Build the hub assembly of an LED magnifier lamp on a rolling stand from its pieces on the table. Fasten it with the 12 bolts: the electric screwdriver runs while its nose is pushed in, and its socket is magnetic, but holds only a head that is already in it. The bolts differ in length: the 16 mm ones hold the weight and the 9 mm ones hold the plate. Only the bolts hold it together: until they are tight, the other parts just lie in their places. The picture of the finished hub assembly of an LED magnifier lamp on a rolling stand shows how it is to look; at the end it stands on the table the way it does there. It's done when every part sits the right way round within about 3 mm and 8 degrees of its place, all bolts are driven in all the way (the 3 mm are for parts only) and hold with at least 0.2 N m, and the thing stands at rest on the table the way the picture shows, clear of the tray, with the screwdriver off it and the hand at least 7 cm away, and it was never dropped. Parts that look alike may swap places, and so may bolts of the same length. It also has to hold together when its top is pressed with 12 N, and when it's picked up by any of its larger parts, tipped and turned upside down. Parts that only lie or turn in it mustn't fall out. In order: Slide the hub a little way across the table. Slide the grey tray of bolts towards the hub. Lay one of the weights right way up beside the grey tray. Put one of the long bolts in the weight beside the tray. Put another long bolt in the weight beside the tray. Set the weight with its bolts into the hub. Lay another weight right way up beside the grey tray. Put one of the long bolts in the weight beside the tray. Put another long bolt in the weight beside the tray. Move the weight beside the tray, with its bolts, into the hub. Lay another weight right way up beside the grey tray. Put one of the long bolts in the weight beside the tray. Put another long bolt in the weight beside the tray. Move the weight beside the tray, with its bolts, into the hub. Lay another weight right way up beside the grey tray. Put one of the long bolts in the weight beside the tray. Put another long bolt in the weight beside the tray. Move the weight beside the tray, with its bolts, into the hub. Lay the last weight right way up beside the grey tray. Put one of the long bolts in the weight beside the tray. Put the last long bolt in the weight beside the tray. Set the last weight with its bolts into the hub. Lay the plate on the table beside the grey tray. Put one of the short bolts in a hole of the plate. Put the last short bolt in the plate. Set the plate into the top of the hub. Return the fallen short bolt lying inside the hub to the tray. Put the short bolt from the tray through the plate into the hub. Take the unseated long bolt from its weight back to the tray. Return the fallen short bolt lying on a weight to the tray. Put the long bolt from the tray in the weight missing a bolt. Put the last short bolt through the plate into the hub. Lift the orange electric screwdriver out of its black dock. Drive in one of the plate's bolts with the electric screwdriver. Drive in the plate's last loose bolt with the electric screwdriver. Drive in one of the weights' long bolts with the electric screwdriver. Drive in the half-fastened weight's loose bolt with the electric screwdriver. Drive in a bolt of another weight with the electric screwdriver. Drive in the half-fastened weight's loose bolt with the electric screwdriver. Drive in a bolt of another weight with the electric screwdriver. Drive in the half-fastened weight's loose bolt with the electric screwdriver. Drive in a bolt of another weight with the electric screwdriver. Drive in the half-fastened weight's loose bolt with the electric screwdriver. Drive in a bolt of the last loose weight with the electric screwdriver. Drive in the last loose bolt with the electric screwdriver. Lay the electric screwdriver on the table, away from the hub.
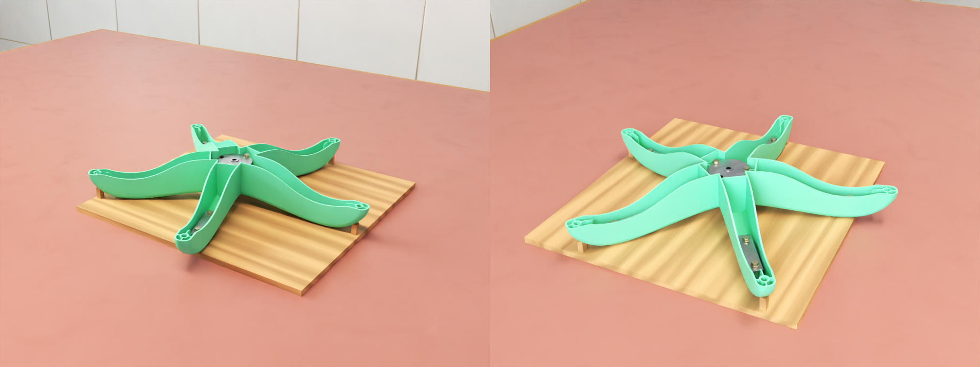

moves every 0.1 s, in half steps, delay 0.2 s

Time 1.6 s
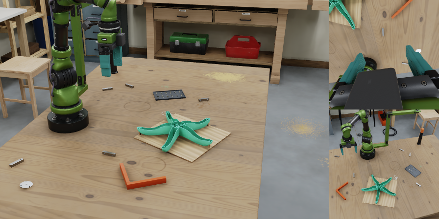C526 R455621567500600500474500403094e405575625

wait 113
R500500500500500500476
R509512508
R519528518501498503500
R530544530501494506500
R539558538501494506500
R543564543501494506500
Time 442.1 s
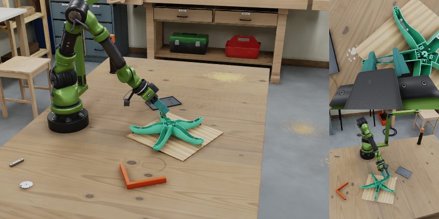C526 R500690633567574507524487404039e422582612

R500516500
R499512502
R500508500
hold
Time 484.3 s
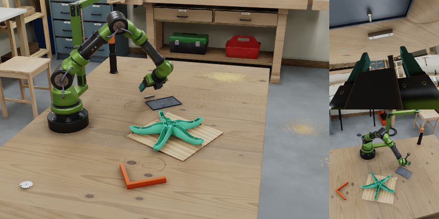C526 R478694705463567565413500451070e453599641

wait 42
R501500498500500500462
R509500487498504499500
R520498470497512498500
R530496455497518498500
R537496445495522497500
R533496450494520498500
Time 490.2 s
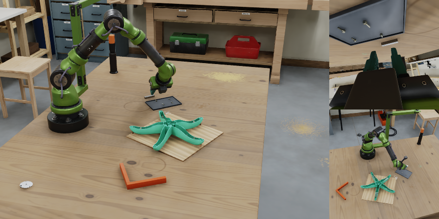C526 R488693690478571567405500469032e450596635

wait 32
R500500500500500500479
R500506500500502500500
R499512502
R499516502500502500500
R499516502
R500516500
R500518500
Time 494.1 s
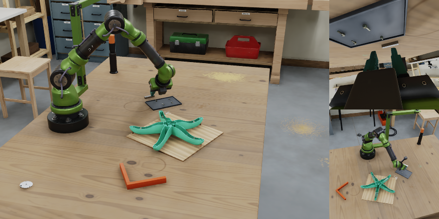C526 R488696691479571568405500470032e452597635

R500516500
R500512500
R501512498
R501512498
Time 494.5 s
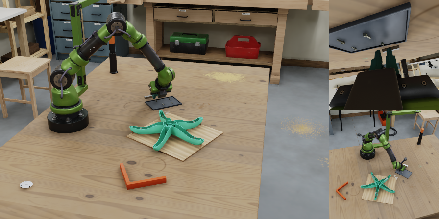C526 R488699691479571568405500470011e453599635

R500508500
R500506500
R500508500
R500508500
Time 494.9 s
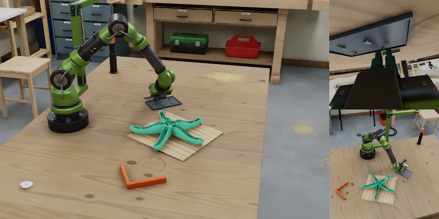C526 R488701691479571568405500470011e454600635

R500506500
R500502500500500500489
hold
hold
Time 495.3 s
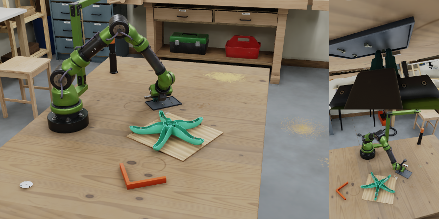C526 R488703691479571568405500470011e455601635

hold
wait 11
R500498500
R500478500
R499458502497500498500
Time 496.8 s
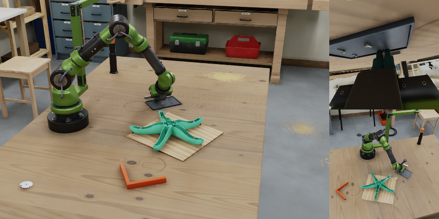C526 R488703691479571568405500470006e455601635

R494462506486498496500
R489478509474496492500
R489492509468494491500
R487502508466494489500
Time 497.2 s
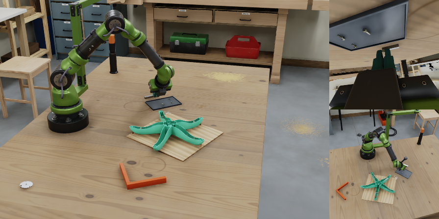C526 R488696691480574564405501470006e450596637

R487506508466494487500
R489506509466494487500
R489506509467496488500
R489504509467496488500
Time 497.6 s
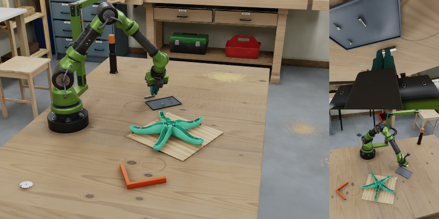C526 R485696693486591540406501465006e441590650

R487504508466494487500
R490502508466494487500
R490502508466496487500
R489504509467496485500
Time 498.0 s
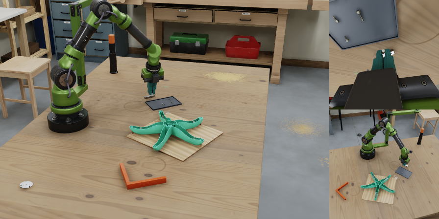C526 R482697695493598518408500461006e435588658

R489502509467494485500
R490500508467494485500
R490500508467496485500
R491500511468496486500
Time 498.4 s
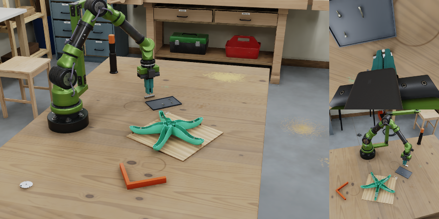C526 R480697697504600493409500458006e429589669

R492500509468494483500
R492498509468494483500
R491498511468494483500
R491496511470494484500
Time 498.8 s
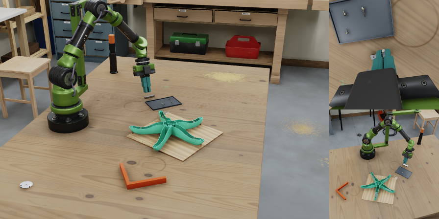C526 R478697699518592466411500454006e430594675

R493496507476496486500
R497498505482498491500
R498500503491498496500
hold
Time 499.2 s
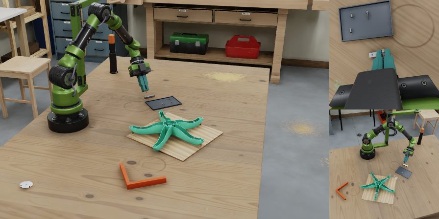C526 R476697701528582450413500451006e432598678

hold
R500500500500500500500
hold
hold
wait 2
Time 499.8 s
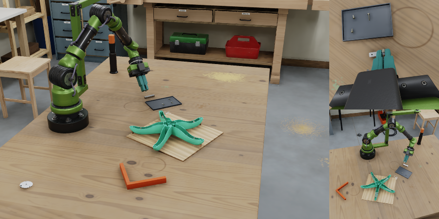C526 R476697701530580447413499450006e432599680

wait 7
R500510500
R500524500
R500526500
R500518500
R500512500
R500508500
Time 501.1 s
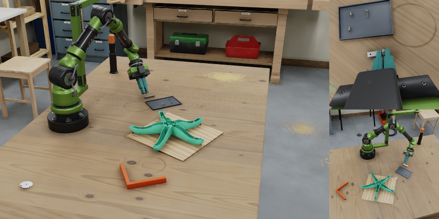C526 R476701701530580447413499450006e434601681

R500504500
hold
hold
hold
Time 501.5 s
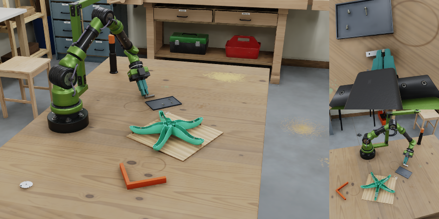C526 R476702701530580447413499450006e434602682

Re508502496
hold
R500502500
R500506500
hold
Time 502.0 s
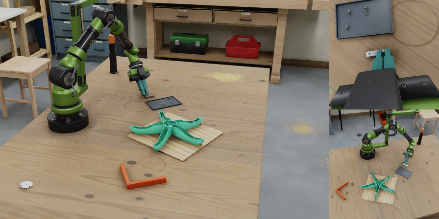C526 R476702701530580447413499450006e435602681

R500502500500500500515
R500500500500500500507
hold
hold
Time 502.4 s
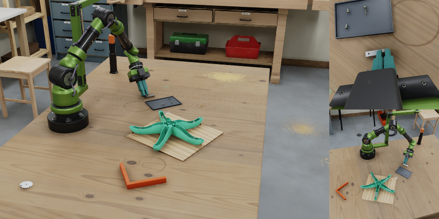C526 R476703701530580447413499450008e435603681

hold
hold
hold
hold
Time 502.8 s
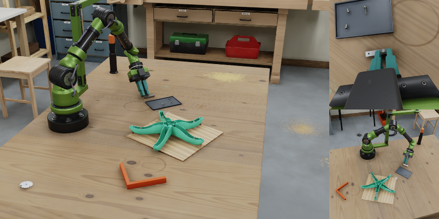C526 R476703701530580447413499450013e435603681

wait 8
R500496500
R500476500
R501458498502500501519
R508462491513500506500
R513476484523502513500
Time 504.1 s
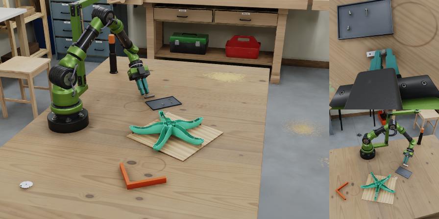C526 R476700701530580447413500450013e435601681

R517490482529502517500
R517498482531500518500
R518502481532500517500
R517504482532502517500
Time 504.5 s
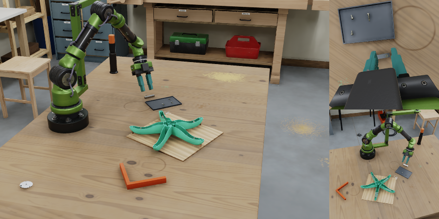C526 R479695697519592465413499451032e436593667

R517502482531502518500
R518500483531500518500
R518502483532500517500
R517500482532502517500
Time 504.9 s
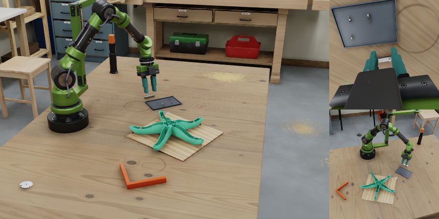C526 R483696693506599488413500451032e440590654

R518500481532502517500
R518500481532500517500
R517498482532500517500
R518496483531502518500
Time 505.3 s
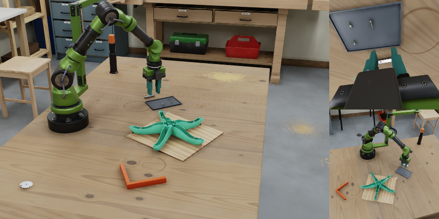C526 R487696689493599513412500452032e445591641

R518498483531502518500
R517498482532500517500
R518496481532500517500
R518494481532500517500
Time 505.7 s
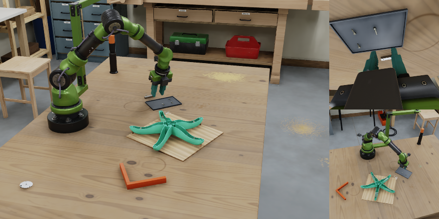C526 R491695686481591536412500453032e451597627

R517494482530500516500
R517496482530502516500
R516496484526502512500
R512496489518500509500
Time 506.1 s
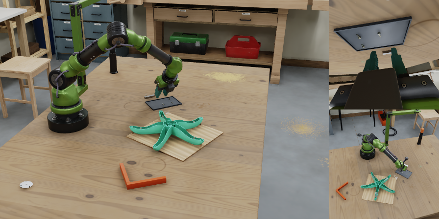C526 R494694682472579554412500453032e455604618

R506498494510500507500
hold
hold
hold
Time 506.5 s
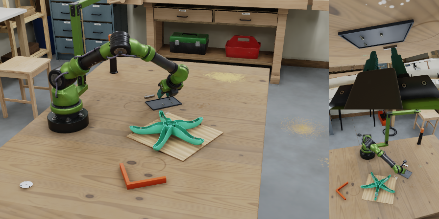C526 R496693680467570563411500454032e458612611

Re495466554
hold
hold
hold
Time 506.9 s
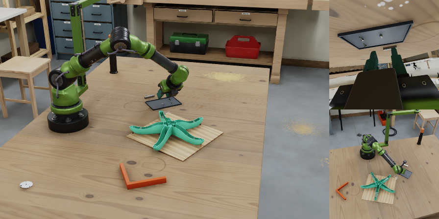C526 R496693680467571563411500454032e458609616

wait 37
R500502500500500500478
R499508502
R499514502
R499516502
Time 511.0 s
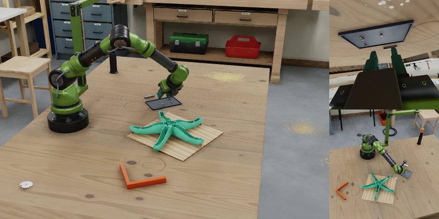C526 R496694680467571563411500454032e458608618

R500518500
R500518500
R500516500
R500514500
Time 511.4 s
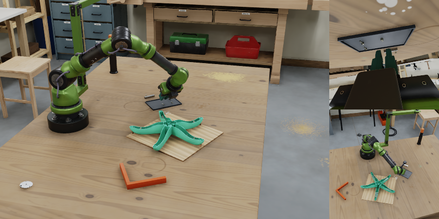C526 R496697680467571563411500454010e459609618

R500512500
R500510500
R501510498
R501508498
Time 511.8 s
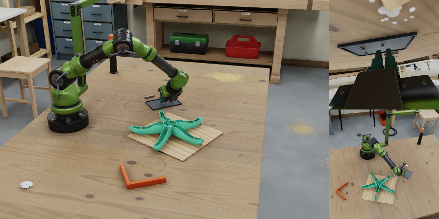C526 R496700680467571563411500454010e460611618

R500508500
R500508500
R500508500
hold
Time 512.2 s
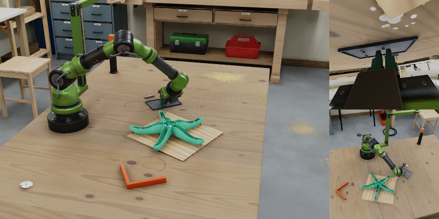C526 R496702680467571563411500454010e461612618

R500502500500500500490
hold
hold
hold
hold
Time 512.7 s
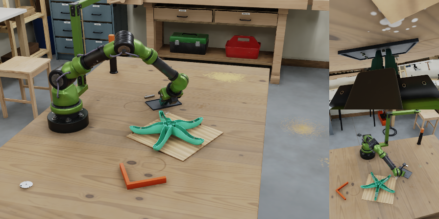C526 R496703680467570563411500454009e461613618

hold
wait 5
Re498478547
hold
hold
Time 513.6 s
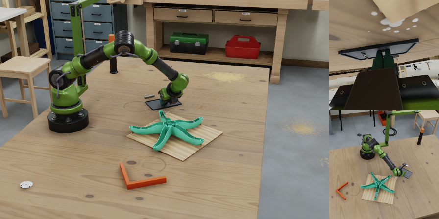C526 R496703680467570563411500454006e461613618

hold
R498500499
R498484499
R499462502498500499500
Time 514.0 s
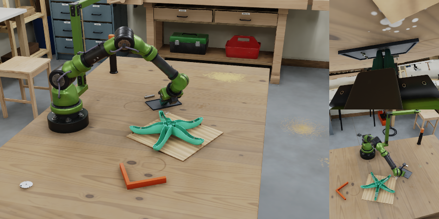C526 R496703680467571563411500454006e461610624

R497460508490500493500
R492472516478500490500
R488488521471500486500
R487500523470498484500
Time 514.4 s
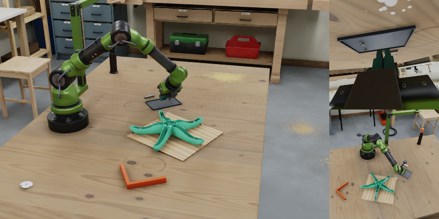C526 R496696681470575559411501454006e458605625

R490506522470498484500
R490506522468500483500
R488504521468500483500
R488504521468498483500
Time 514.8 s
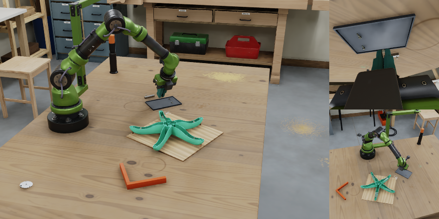C526 R493696686479589539412500453006e451597636

R490504522468498483500
R490504522468500483500
R488504521468500483500
R488502521468498483500
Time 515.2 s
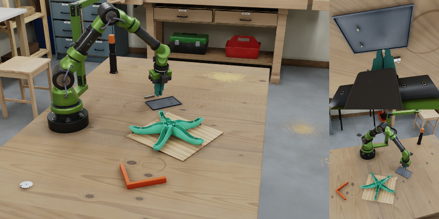C526 R490697691493599513412500452006e443592652

R490500522468498483500
R490500522469500482500
R490500522469500482500
R490500522468498483500
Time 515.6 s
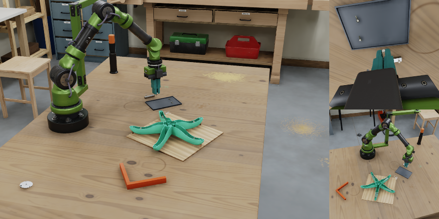C526 R488697696504600492413500452006e438592662

R488500521468498483500
R490498522468500483500
R490498522468500483500
R491498521471498483500
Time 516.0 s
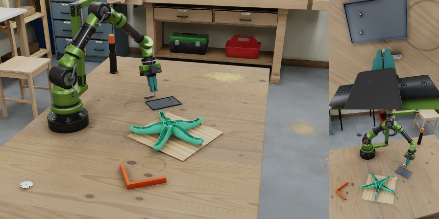C526 R486697701519592466413499451006e432597677

R491498518474498485500
R493498514479500488500
R496498509488500492500
hold
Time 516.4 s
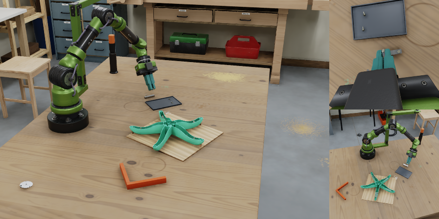C526 R484697705528582450413499451006e434601681

hold
hold
Re508502496
hold
hold
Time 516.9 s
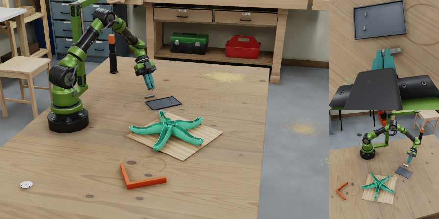C526 R484696705530580447413500451006e436604682

hold
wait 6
R500508500
R500522500
R500526500
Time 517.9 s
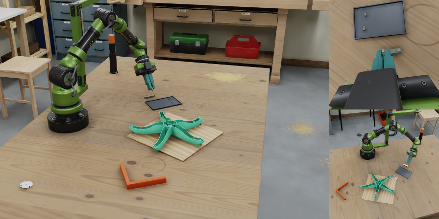C526 R484697705530580447413500450006e436604682

R500520500
R500512500
R500508500
R500506500
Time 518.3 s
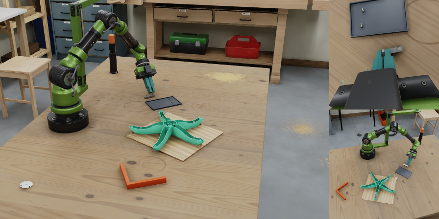C526 R484701705530580447413500451006e437606683

R500504500
hold
hold
hold
hold
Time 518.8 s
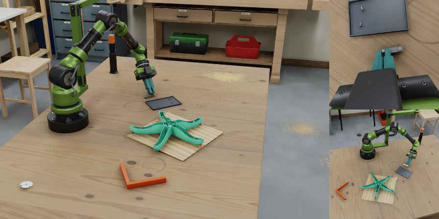C526 R484702705530580447413500451006e437607684

hold
R500504500
hold
R500502500
R500500500500498500515
R500500500500500500507
R500500500500500500500
